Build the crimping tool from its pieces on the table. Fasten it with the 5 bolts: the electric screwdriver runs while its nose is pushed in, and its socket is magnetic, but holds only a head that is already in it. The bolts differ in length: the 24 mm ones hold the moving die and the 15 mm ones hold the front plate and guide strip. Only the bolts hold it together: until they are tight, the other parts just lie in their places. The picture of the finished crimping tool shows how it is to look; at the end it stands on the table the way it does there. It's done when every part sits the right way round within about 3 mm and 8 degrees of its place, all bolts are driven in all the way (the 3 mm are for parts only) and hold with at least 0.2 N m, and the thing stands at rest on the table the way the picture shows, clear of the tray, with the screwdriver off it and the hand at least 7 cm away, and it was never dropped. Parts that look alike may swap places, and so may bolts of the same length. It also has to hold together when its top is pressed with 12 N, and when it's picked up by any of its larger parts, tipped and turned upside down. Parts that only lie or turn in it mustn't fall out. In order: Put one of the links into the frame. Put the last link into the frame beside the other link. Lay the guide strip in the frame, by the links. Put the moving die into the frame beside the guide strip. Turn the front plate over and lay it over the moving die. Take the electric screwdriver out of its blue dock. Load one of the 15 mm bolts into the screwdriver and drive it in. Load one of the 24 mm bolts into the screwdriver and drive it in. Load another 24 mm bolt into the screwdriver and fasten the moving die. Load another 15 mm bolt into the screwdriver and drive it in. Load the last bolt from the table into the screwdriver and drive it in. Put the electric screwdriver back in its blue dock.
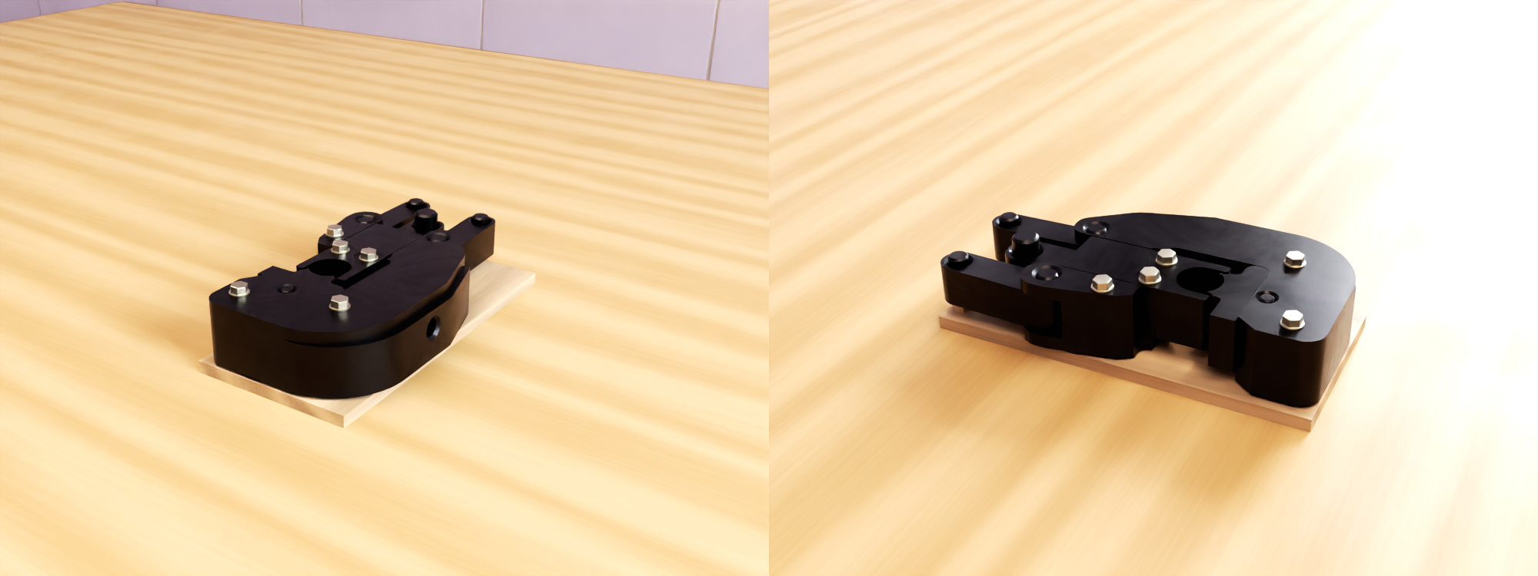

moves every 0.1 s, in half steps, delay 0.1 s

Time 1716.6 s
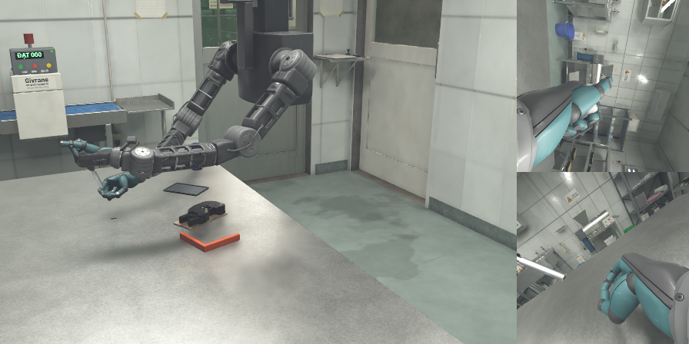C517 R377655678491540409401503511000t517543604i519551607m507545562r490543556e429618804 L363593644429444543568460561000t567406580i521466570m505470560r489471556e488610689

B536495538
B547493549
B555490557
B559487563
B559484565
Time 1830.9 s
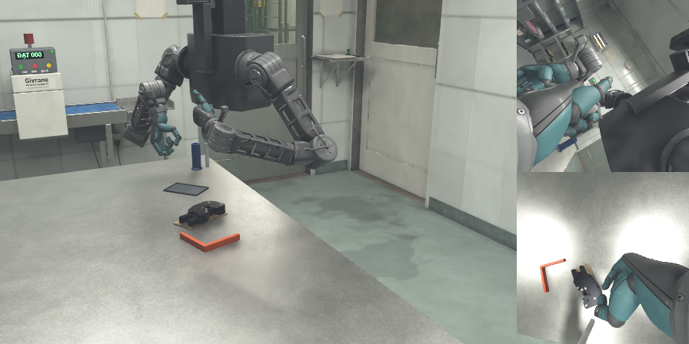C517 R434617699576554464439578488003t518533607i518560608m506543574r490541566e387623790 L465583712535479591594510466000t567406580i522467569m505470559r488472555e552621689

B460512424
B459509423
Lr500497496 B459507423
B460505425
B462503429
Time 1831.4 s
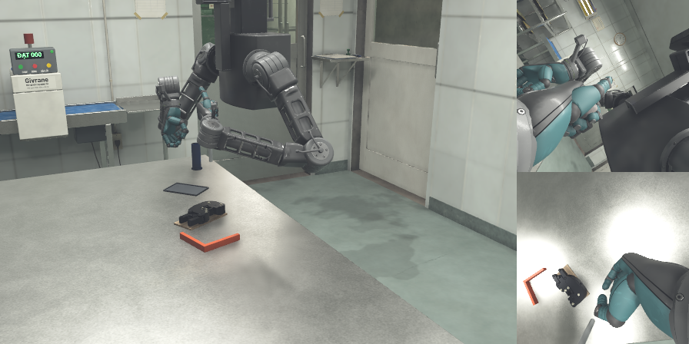C517 R436617722564554445438578504003t518533607i518560608m506543574r490541566e412623818 L470583726558479579581510443000t567406580i522467569m505470559r488472555e549621682

B465500435
B469498442
B474498450
B480497459
B486497470
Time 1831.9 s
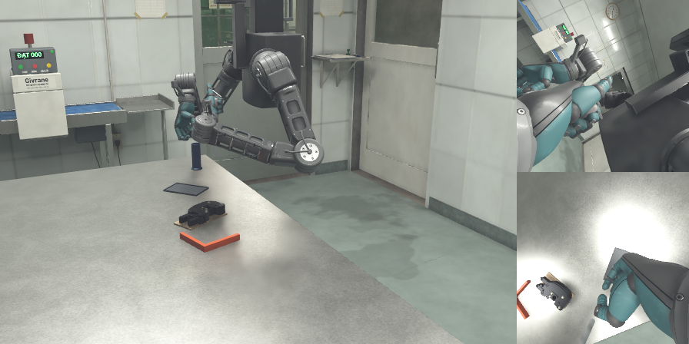C517 R441617743550554432441578518003t518533607i518560608m506543574r490541566e441623844 L475583740574479564567510426000t567406580i522467569m505470559r489472555e542621678

B491498482
B496499493
hold
hold
hold
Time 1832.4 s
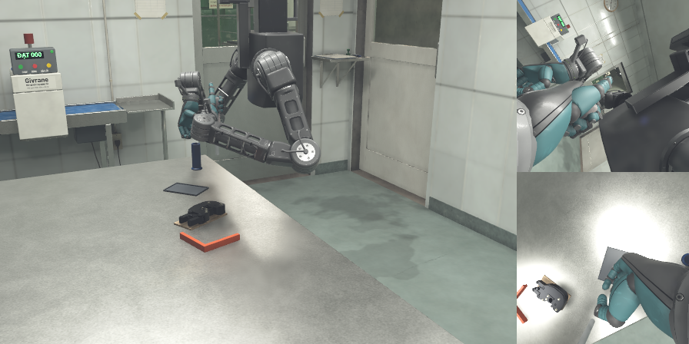C517 R442617748547554430441578521003t518533607i518560608m506543574r490541566e449623850 L476583743577479561563510423000t567406580i522467569m505470559r489472555e540620679

hold
hold
hold
R500500500
hold
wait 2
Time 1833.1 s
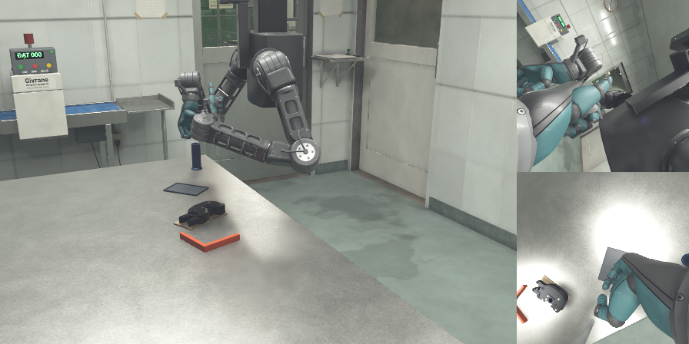C517 R442617748547554430441578521003t518533607i518560608m506543574r490541566e449623850 L476583743577479561563510423000t567406580i522467569m505470559r489472555e540620679

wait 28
R502508507502504501500 L493500508500498500500
R507522519503510503500 L480500520501496498500
R515540537507518504500 L465500534505494497500
R526558555509526505500 L451500550507490495500
R530572566510530506500 L443500562505488494500
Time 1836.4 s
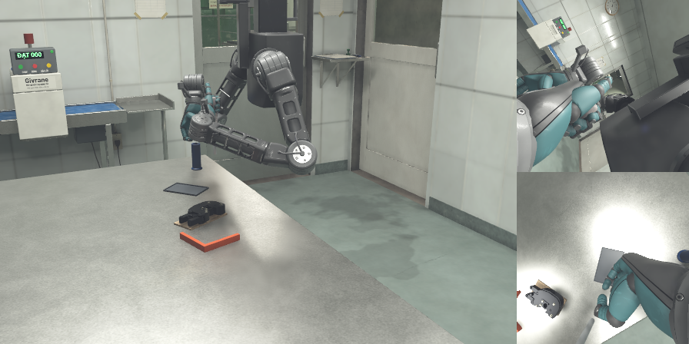C517 R444624753538557428442576530003t518533607i518560608m506543574r490541566e456626859 L470583749574476563566511426000t567406580i522467569m505470559r489472555e534624682

R529578570512532508500 L439500569505486494500
R527574569513534509500 L438500574505486494500
R530566569513534509500e554494569 L443502578505488494500
R533562569515532510500 L450500581501490496500
R536558566516530512500 L455494588500490497500
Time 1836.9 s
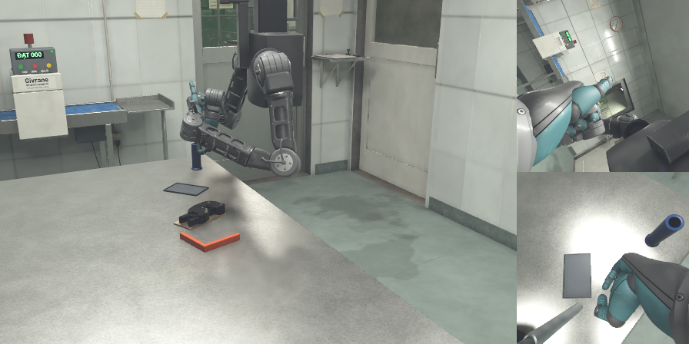C517 R451642770514566427449568552003t518533607i518560608m506543574r490541566e469626875 L455583766566468568574511433000t567406580i522467569m505470559r489472555e523631691

R537552561516530512500e562496538 L459492592500490497500
R538546560517530514500e581500529 L465494594498492499500
R541538560518530516500e594500521 L474496594497492500500
R542530558518528516500e599498515 L481496595494492500500e455504530
R545522552520526517500e600494507 L487496594493494502500e447496512
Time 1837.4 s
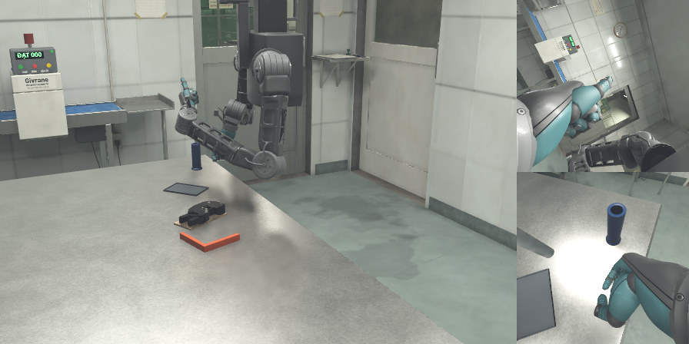C517 R460656788485577438459553575003t518533607i518560608m506543574r490541566e489625885 L445582792561467572578509438000t567406580i522467569m505470559r489472555e510635704

R546514545520524520500e598492498 L489496594493494505500e438490501
R543506535520524523500e596492488 L493496593492494506500e432486499
R540504527521522524500e593492478 L500500591492494506500e435486504
R537500516520520526500e584492470 L504506586492494506500
R533498508519516524500e571492464 L508514579492496509500
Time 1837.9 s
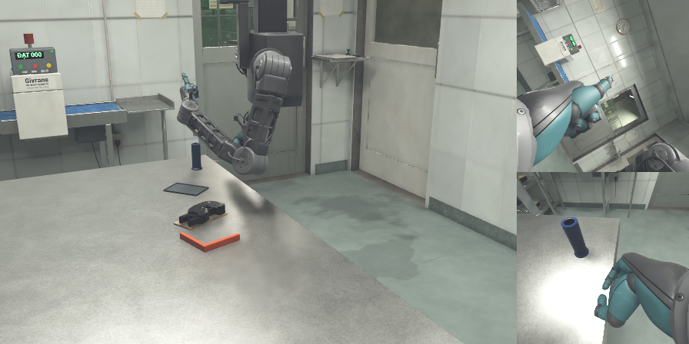C517 R472659801456581461471528592003t518533607i518560608m506543574r490541566e519622882 L443581820559474576580509441000t567406580i522467569m505470559r489472555e491632710

R527496502516512522500e556494466 L507522559493496508500
R518496500512510516500e541496472 L501530530
R511498496506506511500 L499526507
R504498498 L500512500
hold
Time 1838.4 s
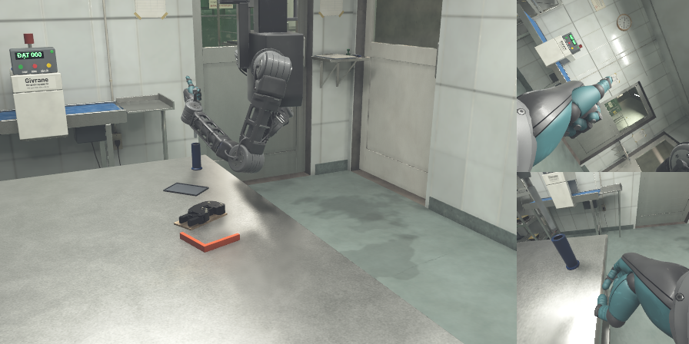C517 R478658801441577474476514596003t518533607i518560608m506543574r490541566e528621876 L444587830558478578581510442000t567406580i522467569m505470559r489472555e491633714

R499500502 L499500502
hold
hold
hold
hold
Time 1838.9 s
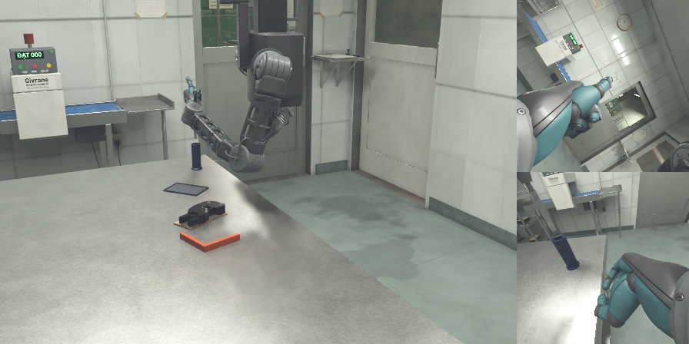C517 R478658802441576474476514596003t518533607i518560608m506543574r490541566e528621877 L444588830558479578581510442000t567406580i522467569m505470559r489472555e491633714

hold
hold
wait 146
L499506502497500500500
L500526503
L500550503497500500500
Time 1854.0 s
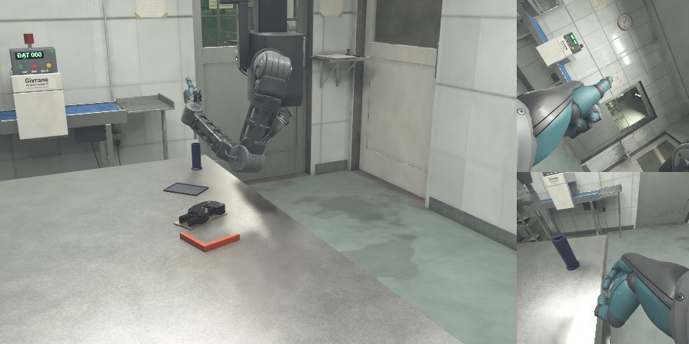C517 R478658802441576474476514596003t518533607i518560608m506543574r490541566e528621877 L444589830558479579581510442000t567406580i522467569m505470559r489472555e491633714

L502570504
L500582506
L500584506
L500574503
L502556501
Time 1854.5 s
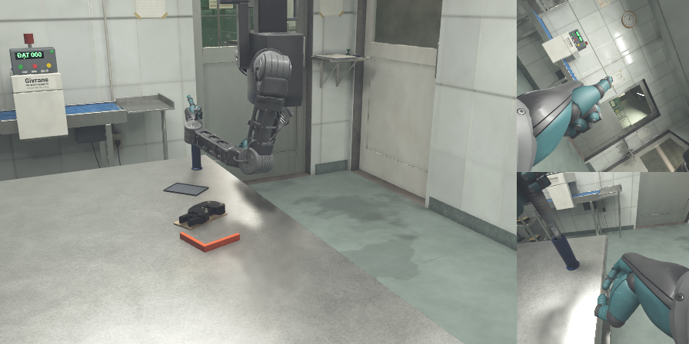C517 R478658802441576474476514596003t518533607i518560608m506543574r490541566e528621877 L444609832558479579581509442000t567406580i522467569m505470559r489472555e500635718

L500536500
L497516500497500500500
hold
hold
hold
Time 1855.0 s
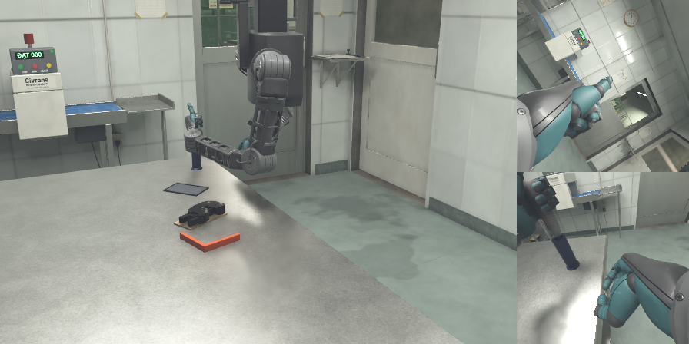C517 R478658802441576474476514596003t518533607i518560608m506543574r490541566e528621877 L444616832558480579581509442000t567406580i522467569m505470559r489472555e502636719

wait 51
L500500500
L501504498
L500508497
L500508497
L500508500
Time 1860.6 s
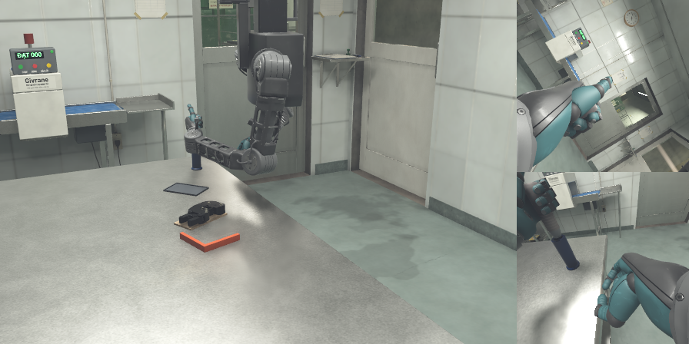C517 R478658802441576474476514596003t518533607i518560608m506543574r490541566e528621877 L444617831558480579581509442000t567406580i522467569m505470559r489472555e503636719

L500508500
L498508499
L500508500
L499510502
L499510502
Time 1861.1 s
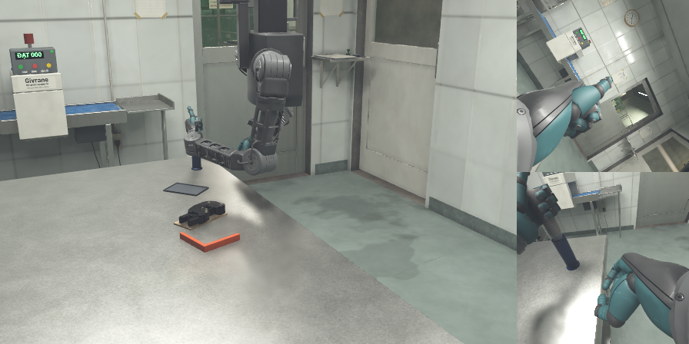C517 R478658802441576474476514596003t518533607i518560608m506543574r490541566e528621877 L444619831558480579581509442000t567406580i522467569m505470559r489472555e503636720

L500510500
L501512498
L500500500
hold
hold
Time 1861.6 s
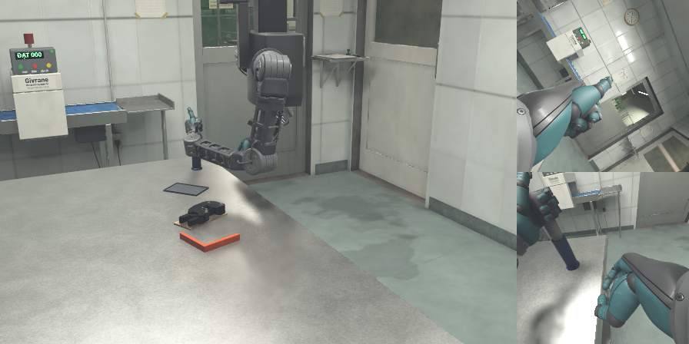C517 R478658802441576474476514596003t518533607i518560608m506543574r490541566e528621877 L444621831558481579581509442000t567406580i522467569m505470559r489472555e503636720

hold
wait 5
L501500498501500498500t499499500i500498498m500497499r500497500
Li500492503m500491509r500492510
Li500485508m500482521r500484520
Li501485507m500480520r499482519
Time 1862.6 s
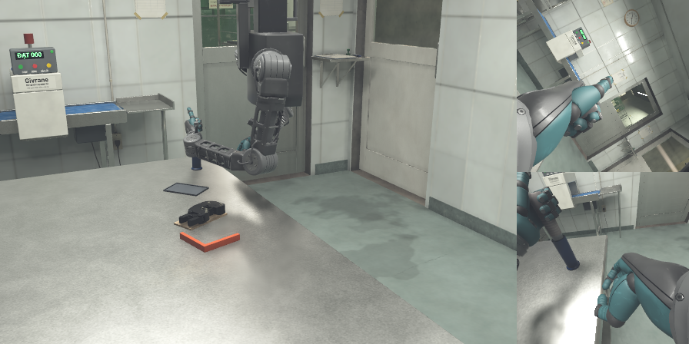C517 R478658801441576474476514596003t518533607i518560608m506543574r490541566e528621877 L444621831558480579581509442000t568407580i522463573m505467565r489469561e503636720

Lt496498500i501489501m500481512r499483511
Lt498499500i501492499m500488504r499489504
Li501484508m500481514r499482514
Li500483508m500482515r499483514
Li500485507m500487512r499488511
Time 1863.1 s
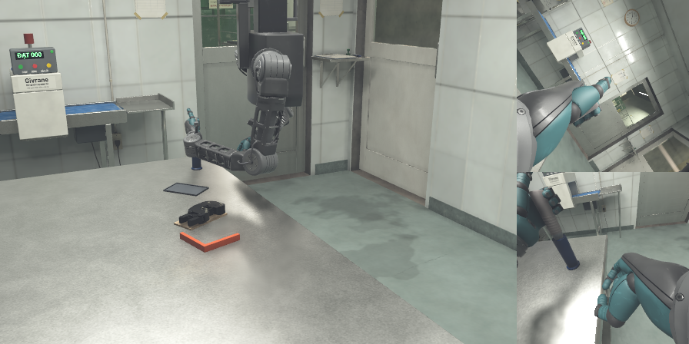C517 R478658801441576474476514596003t518533607i518560608m506543574r490541566e528621877 L444621830558480579581509442000t565405580i522448584m505444586r488448581e503636720

Li501491503m500501502r500501502
Li501491509m500495508r500496508
L502500501i500496508m500495508r500496508
Li500499506m500494506
Lt499500500m500499502
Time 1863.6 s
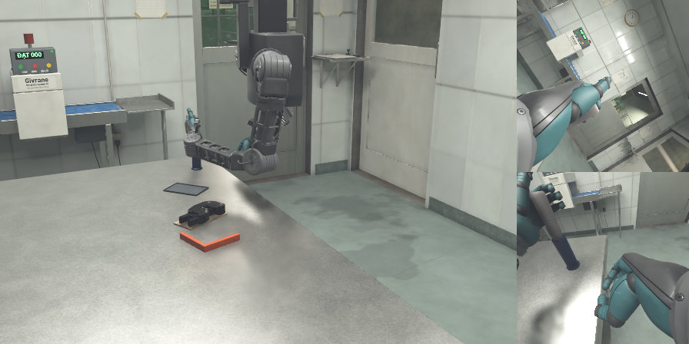C517 R478658801441576474476514596003t518533607i518560608m506543574r490541566e528621877 L444620831558480579581509442000t565405580i523428598m505429603r487434598e503636720

Li500491506m500488506r500488506
Li500491505r500489506
Lt500499501i500492504
Lt499499500m500497501
L494502498t499499500
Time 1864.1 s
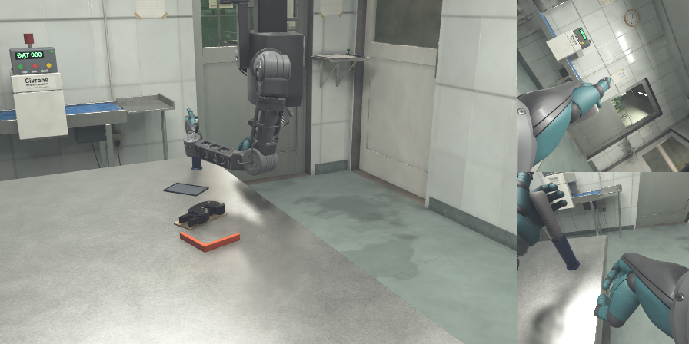C517 R478658802441576474476514596003t518533607i518560608m506543574r490541566e528621877 L444620831558479579581509442000t565405580i523420605m505416611r487422606e503636720

L481506491
L460508481
L437510472t500501500
L427510465t501501500
L428510464
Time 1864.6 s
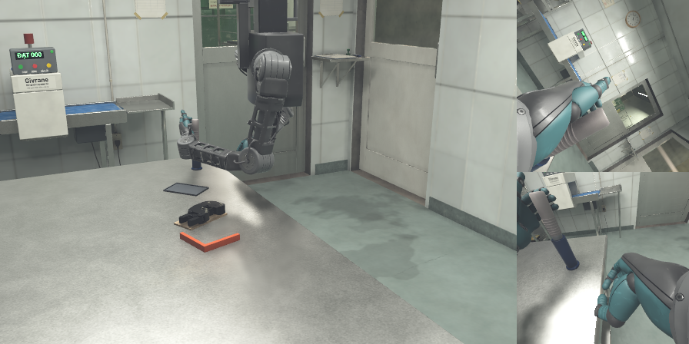C517 R478658802441576474476514596003t518533607i518560608m506543574r490541566e528621877 L434622826558479579581509442000t563404580i523420605m505416611r487422606e496634721

L441508470
L459506480
L475504489
hold
hold
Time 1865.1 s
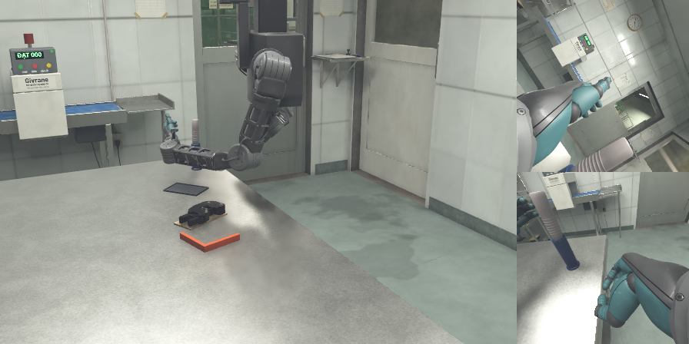C517 R478658802441576474476514596003t518533607i518560608m506543574r490541566e528621877 L422624821558479579581509442000t564405580i523420605m505416611r487422606e490632722

hold
hold
hold
hold
hold
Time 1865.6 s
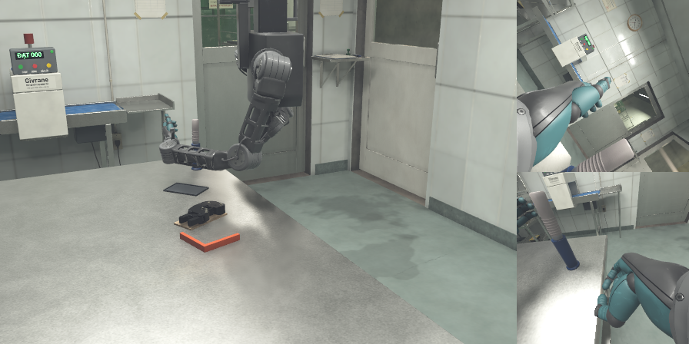C517 R478658802441576474476514596003t518533607i518560608m506543574r490541566e528621877 L422624821558479579581509442000t564405580i523420605m505416611r487422606e490632722

hold
hold
hold
hold
hold
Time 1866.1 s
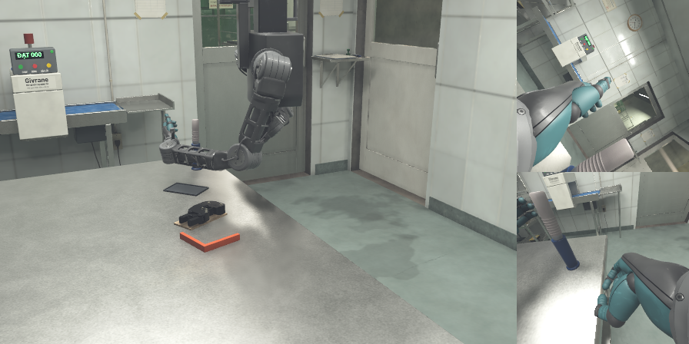C517 R478658802441576474476514596003t518533607i518560608m506543574r490541566e528621877 L422624821558479579581509442000t564405580i523420605m505416611r487422606e490632722

done
